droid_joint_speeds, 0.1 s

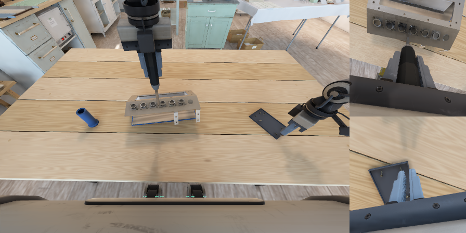R joints 56 87 -76 104 -95 74 -16, 339 -450 63, -4 1 -100, -55 83 4, 8. L joints 116 24 -103 98 -67 86 76, 419 64 281, 0 0 -100, 11 -99 0, 28. Torso joints 389. Base. Head 0 55. Camera 112 0 491, 57 0 -82, 0 -100 0

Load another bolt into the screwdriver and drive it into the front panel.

[-0.11, -0.09, -0.06, -0.18, -0.12, -0.15, 0.05, 0.92, -0.07, 0.08, -0.05, -0.02, -0.08, -0.03, -0.11, 1.00, 0.001, 0.000, 0.000, 0.00, 0.00, 0.00]
